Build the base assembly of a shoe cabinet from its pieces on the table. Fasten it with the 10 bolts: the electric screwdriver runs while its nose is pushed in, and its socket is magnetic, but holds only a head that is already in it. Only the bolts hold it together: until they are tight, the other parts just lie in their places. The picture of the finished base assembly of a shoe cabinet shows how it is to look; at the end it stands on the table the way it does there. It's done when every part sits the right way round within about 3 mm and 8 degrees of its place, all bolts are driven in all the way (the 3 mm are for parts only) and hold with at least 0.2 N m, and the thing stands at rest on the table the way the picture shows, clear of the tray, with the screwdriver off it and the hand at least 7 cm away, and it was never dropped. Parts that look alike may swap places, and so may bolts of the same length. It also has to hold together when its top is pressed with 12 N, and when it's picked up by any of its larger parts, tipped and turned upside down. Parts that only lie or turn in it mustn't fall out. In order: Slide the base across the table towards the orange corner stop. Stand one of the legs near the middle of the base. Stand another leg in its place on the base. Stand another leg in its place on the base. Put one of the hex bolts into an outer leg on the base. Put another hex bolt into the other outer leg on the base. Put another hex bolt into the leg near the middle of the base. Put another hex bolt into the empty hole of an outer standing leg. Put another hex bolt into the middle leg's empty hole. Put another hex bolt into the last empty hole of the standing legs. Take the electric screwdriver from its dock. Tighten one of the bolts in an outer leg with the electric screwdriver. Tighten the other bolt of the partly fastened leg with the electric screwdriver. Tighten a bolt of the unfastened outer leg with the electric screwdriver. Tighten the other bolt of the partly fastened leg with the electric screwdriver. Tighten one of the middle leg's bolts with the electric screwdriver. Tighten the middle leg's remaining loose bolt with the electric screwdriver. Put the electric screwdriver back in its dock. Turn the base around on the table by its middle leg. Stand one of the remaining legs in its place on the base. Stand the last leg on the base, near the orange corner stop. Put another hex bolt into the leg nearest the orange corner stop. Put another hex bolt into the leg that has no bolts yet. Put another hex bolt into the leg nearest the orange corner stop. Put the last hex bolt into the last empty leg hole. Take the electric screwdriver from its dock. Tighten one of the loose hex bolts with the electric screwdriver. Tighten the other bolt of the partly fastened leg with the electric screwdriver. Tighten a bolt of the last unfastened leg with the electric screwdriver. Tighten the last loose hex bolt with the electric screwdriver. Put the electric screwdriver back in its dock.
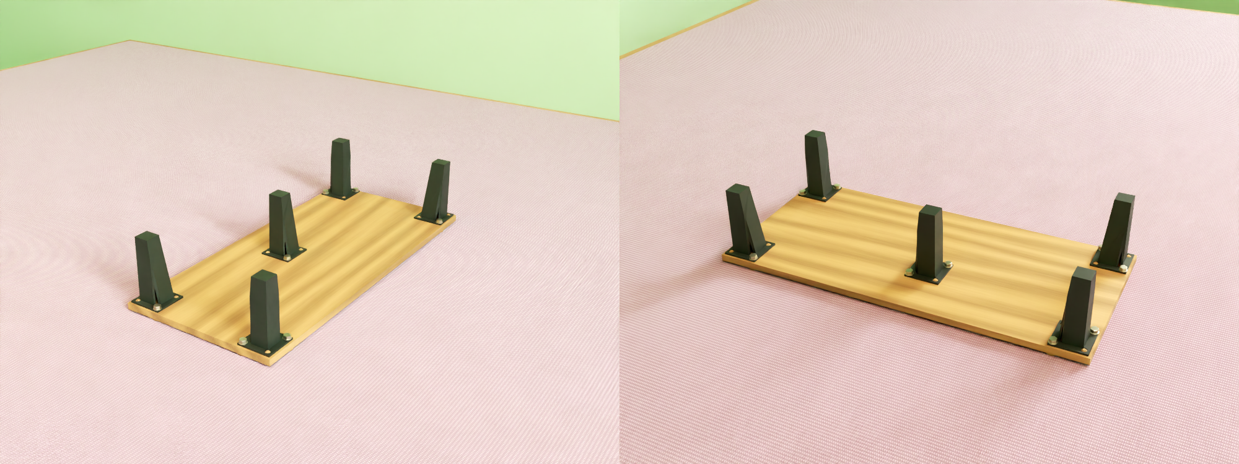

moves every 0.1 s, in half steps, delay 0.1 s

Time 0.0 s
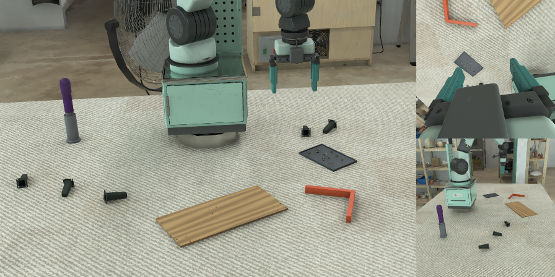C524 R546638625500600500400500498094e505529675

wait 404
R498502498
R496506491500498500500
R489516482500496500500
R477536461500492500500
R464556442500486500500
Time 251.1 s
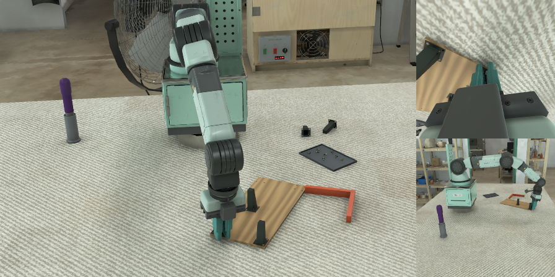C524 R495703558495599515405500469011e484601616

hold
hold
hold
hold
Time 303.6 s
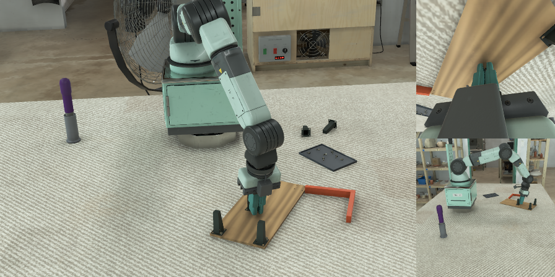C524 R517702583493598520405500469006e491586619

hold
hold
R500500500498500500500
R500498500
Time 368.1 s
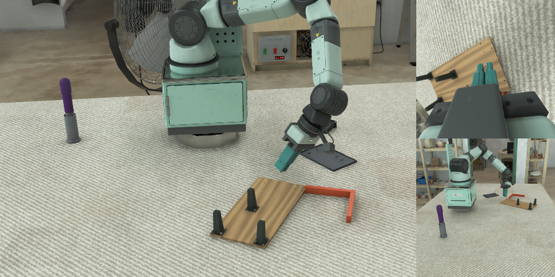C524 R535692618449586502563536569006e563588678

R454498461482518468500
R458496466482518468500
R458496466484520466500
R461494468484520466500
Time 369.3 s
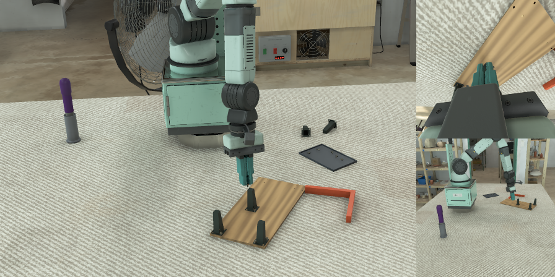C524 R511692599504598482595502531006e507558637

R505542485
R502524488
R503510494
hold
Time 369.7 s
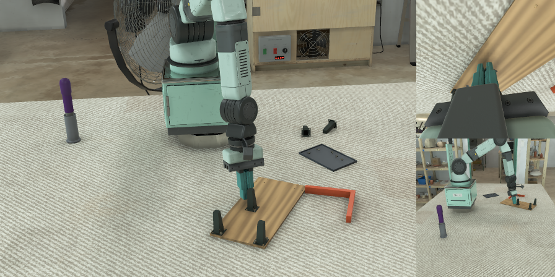C524 R512700596506598481595500530006e501565631

hold
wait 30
R500502500
R502504498
R504506499
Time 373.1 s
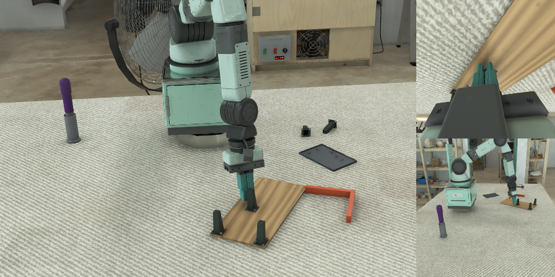C524 R512701595506598481595500530006e501565630

R506508499
R504508499
R502506500
R502504500
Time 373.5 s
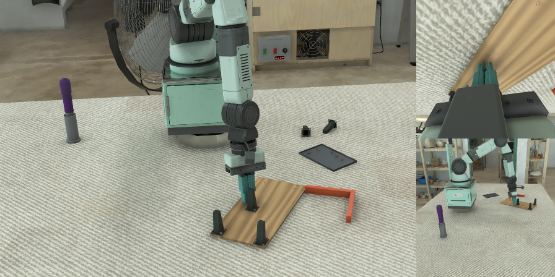C524 R513702595506598481595500530006e502567630

R500504500
R500504500
R500500500
hold
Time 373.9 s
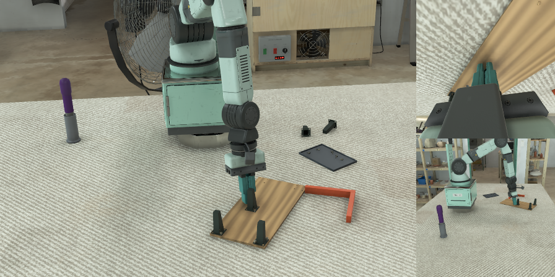C524 R513703595506598481595500530006e501567629

hold
hold
hold
hold
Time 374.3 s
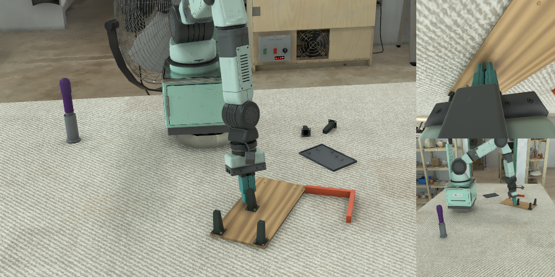C524 R513702595506598481595500530006e501567629

hold
hold
hold
R498500500498500500500
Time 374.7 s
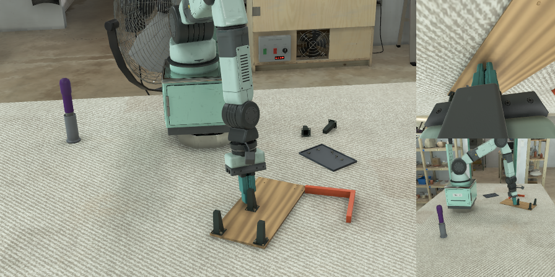C524 R513702595506598481595500530006e501567629

R498498500496500499500
R498500500496500501500
hold
R502504500
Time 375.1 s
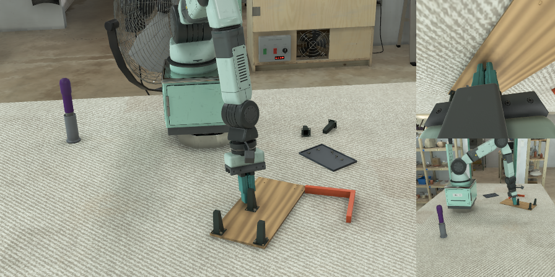C524 R513702595505598479595501530006e497567628

R500504500
R500500500
hold
hold
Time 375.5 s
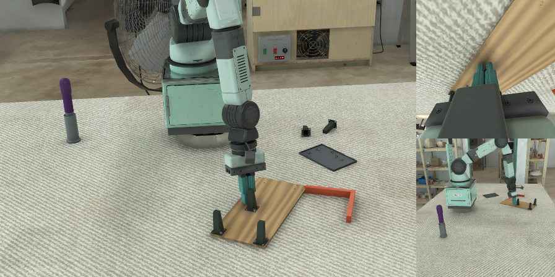C524 R513702595505598479595501530006e497567628

hold
hold
hold
hold
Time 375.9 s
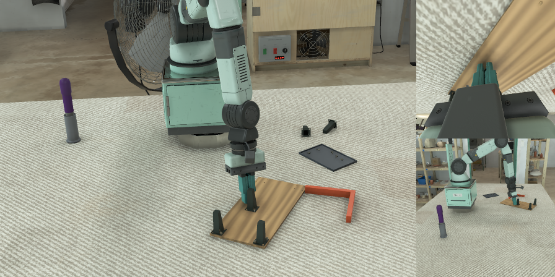C524 R513702595505598479595501530006e498567628

hold
hold
R500500502502500498500
R500498500504500499500
hold
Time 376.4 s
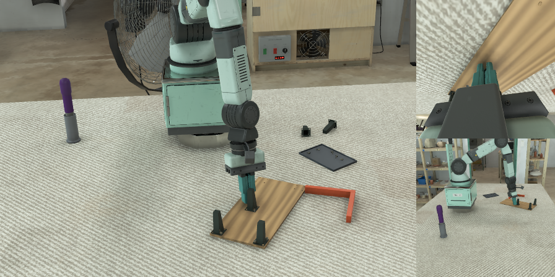C524 R513702595506598480595500530006e498567628

R502502498502500500500
R500504500502500500500
R500504500
R500504500
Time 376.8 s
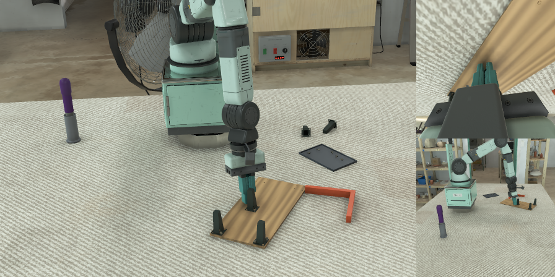C524 R513703595506598481595500530006e502567629

R500504500
R500504500
hold
R500500500
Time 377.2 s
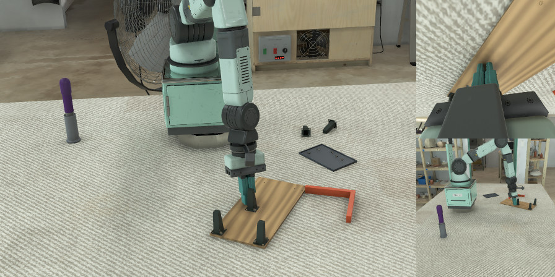C524 R513703595506598481595500530006e502568629

hold
hold
hold
hold
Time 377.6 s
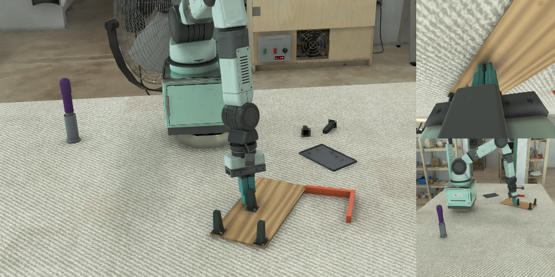C524 R513703595506598482595500530006e502568629

hold
hold
hold
R500500500500500500505
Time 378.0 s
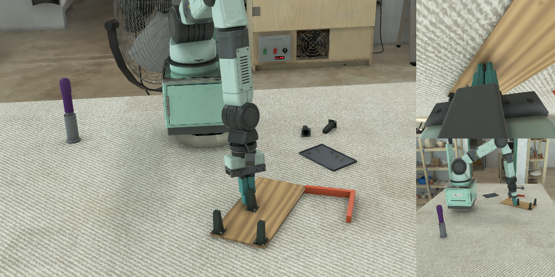C524 R513703595506598482595500530006e502568629

hold
hold
hold
hold
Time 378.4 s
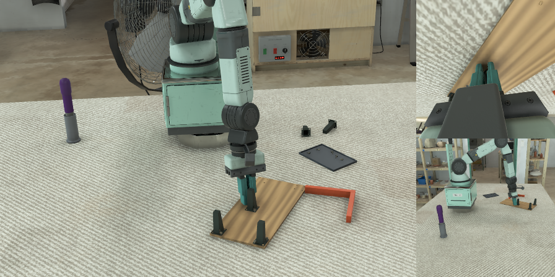C524 R513703595506598482595500530011e502568629

hold
hold
hold
hold
